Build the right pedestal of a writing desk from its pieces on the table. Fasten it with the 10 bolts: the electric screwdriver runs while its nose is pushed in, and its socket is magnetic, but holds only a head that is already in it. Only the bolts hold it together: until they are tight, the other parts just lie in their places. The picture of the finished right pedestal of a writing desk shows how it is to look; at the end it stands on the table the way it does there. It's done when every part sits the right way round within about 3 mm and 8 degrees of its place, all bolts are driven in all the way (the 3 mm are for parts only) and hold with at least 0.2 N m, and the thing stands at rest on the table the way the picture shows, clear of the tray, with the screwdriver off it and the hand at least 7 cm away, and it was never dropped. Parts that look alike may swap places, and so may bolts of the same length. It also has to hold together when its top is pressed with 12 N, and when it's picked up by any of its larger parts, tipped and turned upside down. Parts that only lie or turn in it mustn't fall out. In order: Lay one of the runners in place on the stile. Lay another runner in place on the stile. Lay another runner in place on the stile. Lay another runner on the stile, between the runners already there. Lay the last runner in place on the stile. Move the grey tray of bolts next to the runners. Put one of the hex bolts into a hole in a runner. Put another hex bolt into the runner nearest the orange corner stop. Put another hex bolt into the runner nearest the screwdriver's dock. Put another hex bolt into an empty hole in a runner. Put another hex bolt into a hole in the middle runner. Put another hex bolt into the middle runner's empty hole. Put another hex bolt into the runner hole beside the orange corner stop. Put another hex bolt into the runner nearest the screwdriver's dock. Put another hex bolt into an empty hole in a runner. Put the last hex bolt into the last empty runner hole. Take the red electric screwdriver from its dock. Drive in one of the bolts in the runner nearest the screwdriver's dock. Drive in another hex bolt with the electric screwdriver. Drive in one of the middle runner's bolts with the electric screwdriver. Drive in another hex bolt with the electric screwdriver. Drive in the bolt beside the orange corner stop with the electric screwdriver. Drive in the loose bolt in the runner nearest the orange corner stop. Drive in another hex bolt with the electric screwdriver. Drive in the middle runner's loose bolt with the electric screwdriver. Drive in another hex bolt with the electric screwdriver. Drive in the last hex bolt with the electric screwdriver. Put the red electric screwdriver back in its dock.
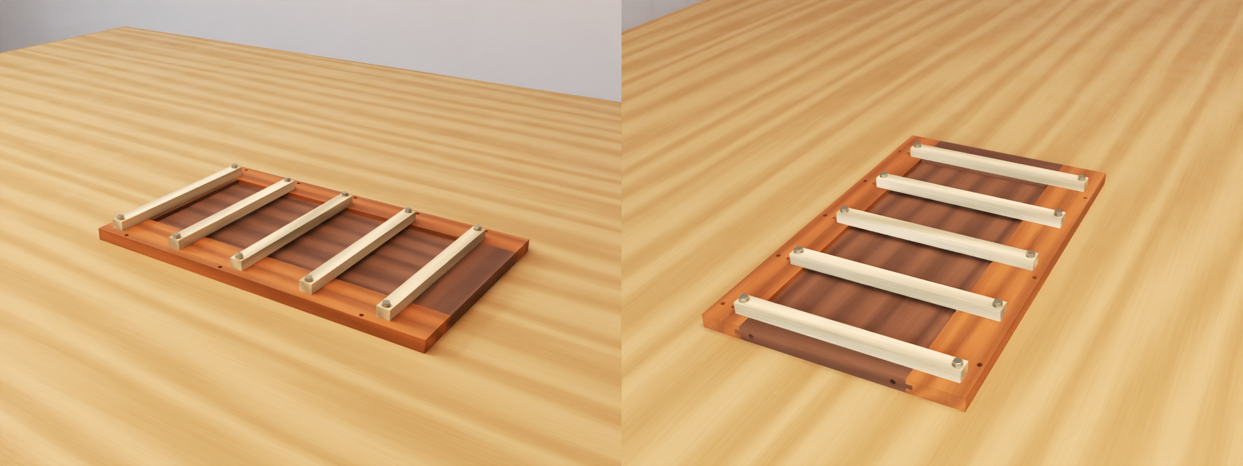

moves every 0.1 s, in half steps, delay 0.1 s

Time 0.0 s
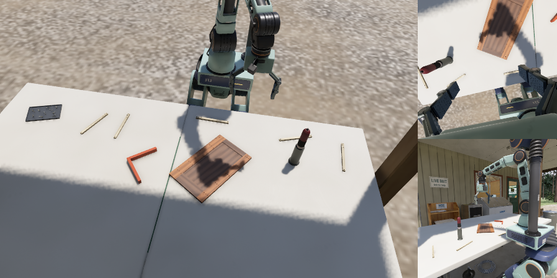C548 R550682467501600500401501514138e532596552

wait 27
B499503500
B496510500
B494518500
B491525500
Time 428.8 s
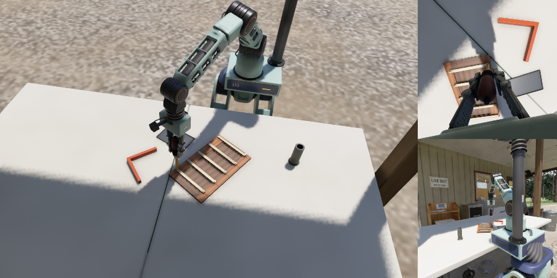C548 R480722432499600498421501562030e536624498

R502498501
R499498502498500499500
R494498504496500494500
R488498508492500488500
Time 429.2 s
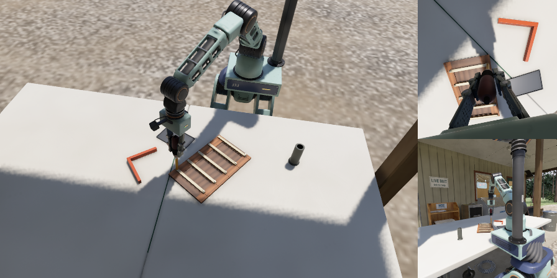C548 R480721432500600497421502561030e536623498

R484500513489500485500
R481500516485500483500
R478502519484500481500
R477504521485500479500
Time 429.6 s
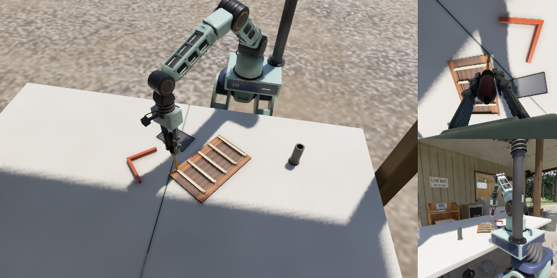C548 R476722435512598487422517560030e529623503

R475506520485502479500
R477508521485502479500
R478508519486500482500
R481506516487500484500
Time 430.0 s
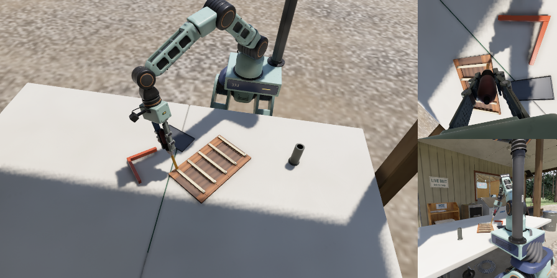C548 R471724439528593475427537557030e518625508

R483504511490500487500
R489504506493500491500
R494498504
R499492502498500499500
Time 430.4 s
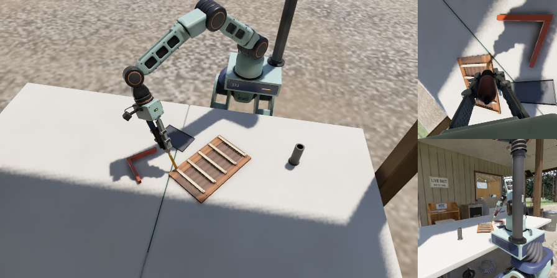C548 R468725441536588469431547554030e510628511

R503486499
R509484493
R524482477505500504500
R541480460511500511500
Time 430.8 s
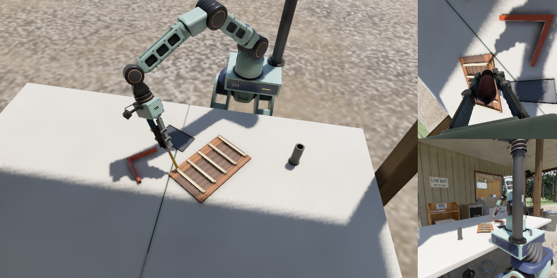C548 R469722440535588469431547554030e511627512

R558480445514500518500
R568482436515500521500
R569484432517500524500
R571486429518500524500e577504446
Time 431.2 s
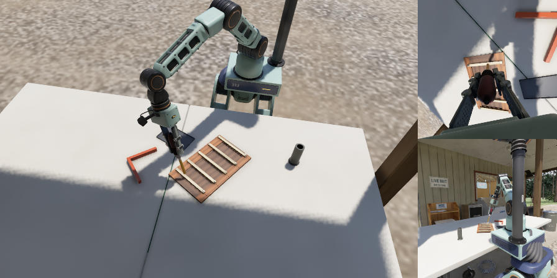C548 R482718428523595479425532558030e523624505

R576488426518500524500
R574492430517500522500
R567498438516500519500
R554502450511500515500
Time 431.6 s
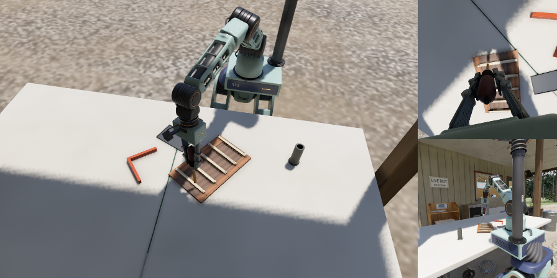C548 R498716413506600492422510561030e538627494

R537506465506498511500
R518506481504498506500
R507506492
R501504498
